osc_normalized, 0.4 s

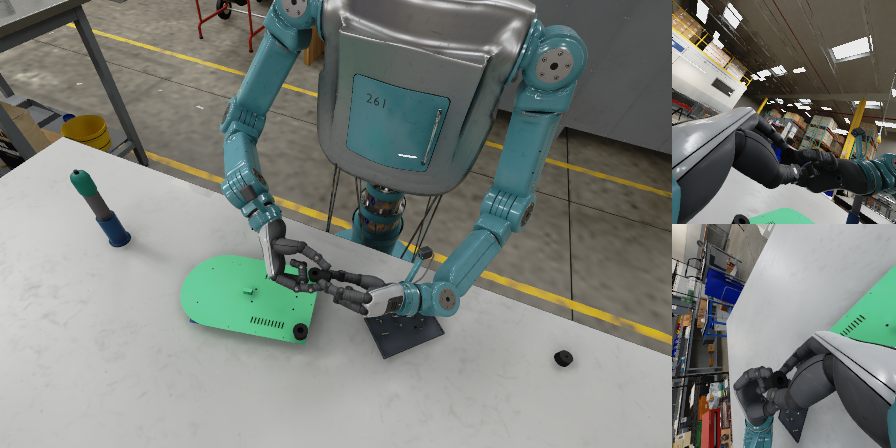R 483 -14 934, 0 100 0, 71 0 -71, 13, tips 15 27 124, 15 66 125, 7 45 62. L 484 4 934, 0 -100 -1, -87 0 -50, 13, tips 15 -27 124, 15 -65 125, 6 -45 62. Base. Camera 799 105 1490, -61 -19 -77, -37 92 7

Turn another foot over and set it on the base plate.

[0.000, 0.000, 0.000, 0.000, 0.000, 0.000, 1.00, 0.000, 0.000, 0.000, 0.000, 0.000, 0.000, 0.000, 0.000, 0.000, 0.000, 0.000, 0.000, 0.000, 0.000, 0.000, 0.57, 0.001, 0.086, 0.014, -0.007, -0.091, 0.014, 0.000, 0.000, 0.000, 0.000, 0.000, 0.000]
